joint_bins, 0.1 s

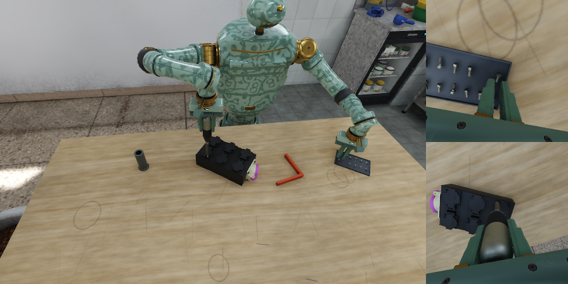R joints 127 52 -100 101 -114 117 18, 516 -277 247, 1 0 -100, -17 -99 0, 34. L joints 53 43 -31 94 107 -137 -137, 536 345 31, 0 0 -100, -57 -82 0, 10. Torso joints 220. Base. Camera 1116 -328 797, -69 8 -72, 12 99 1

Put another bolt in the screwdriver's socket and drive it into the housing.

128 128 128 128 128 128 128 57 127 129 128 129 127 128 127 23 128 128 128 128
